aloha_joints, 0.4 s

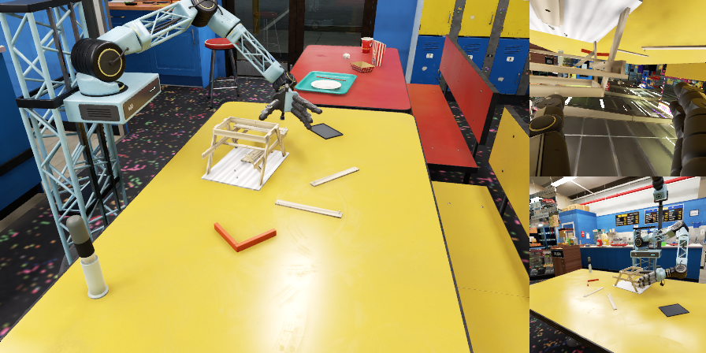R joints -62 73 -42 86 -29 73 38, 698 153 150, 12 -97 -19, 99 14 -8, 152, tips 0 -93 176, 30 91 178, 0 91 178, -30 123 158. Torso joints 512. Base. Camera 826 -1326 729, -12 86 -49, 99 14 -1
[-1.078, 1.271, -0.726, 1.503, -0.499, 1.281, 0.668, 1.00, 0.000, -0.093, 0.176, 0.030, 0.091, 0.178, 0.000, 0.091, 0.178, -0.030, 0.123, 0.158, 0.512, 0.000, 0.000, 0.000]

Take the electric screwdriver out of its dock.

[-1.082, 1.256, -0.732, 1.513, -0.503, 1.280, 0.665, 0.97, 0.000, -0.085, 0.176, 0.030, 0.083, 0.178, 0.000, 0.083, 0.178, -0.030, 0.125, 0.157, 0.512, 0.000, 0.000, 0.000]
